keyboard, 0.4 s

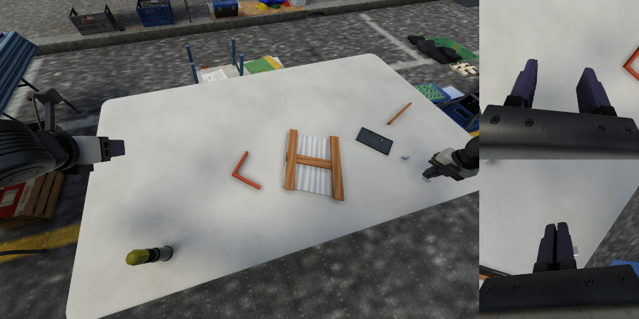R 723 560 240, 0 100 0, 61 0 -79, 2. L -330 337 212, 0 82 57, 100 0 0, 52. Base. Head 0 62. Camera 644, 0 88 47, 100 0 0

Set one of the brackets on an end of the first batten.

R> a34 r6 w9 k1 e3 j3 x2 L> d35 f6 w17 i3 q2 l3 x3
